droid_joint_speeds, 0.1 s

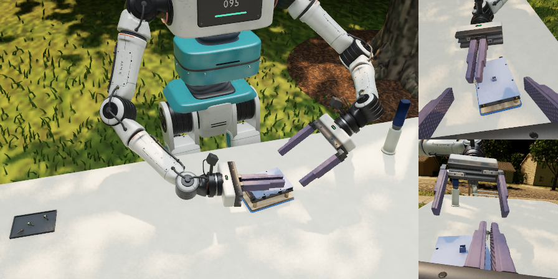R joints 29 27 -52 66 -37 49 -109, 504 7 84, 22 97 -6, 97 -22 -6, 8. L joints 44 37 -53 82 -77 67 -72, 480 63 106, -6 -79 -61, -100 8 0, 128. Torso joints 392. Base. Camera 1190 -456 831, -75 28 -60, 35 94 0

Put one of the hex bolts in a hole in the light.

[-0.01, 0.00, 0.00, 0.00, 0.00, 0.00, -0.01, 1.00, 0.00, 0.00, 0.00, 0.00, 0.00, 0.00, 0.00, 0.00, 0.000, 0.000, 0.000, 0.00]
